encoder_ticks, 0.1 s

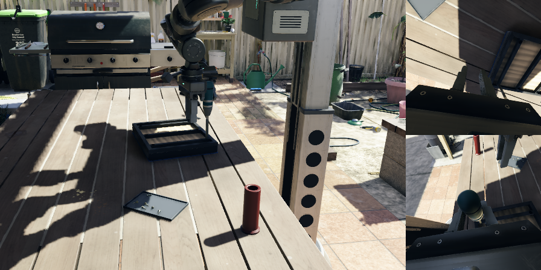R joints 62 16 -100 116 -32 -17 -117, 296 107 201, -19 75 -64, 97 24 0, 36. L joints 85 44 -113 129 -71 -19 7, 368 281 181, 0 0 -100, 25 -97 0, 28. Torso joints 856. Base. Camera 453 1439 543, -10 -93 -34, -99 10 2
2757,2230,910,3365,1680,1850,717,36,3018,2545,760,3515,1242,1833,2130,28,856,0,0,2048

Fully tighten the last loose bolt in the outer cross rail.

2757,2231,910,3366,1681,1850,717,0,3018,2544,760,3515,1242,1833,2131,28,856,0,0,2048
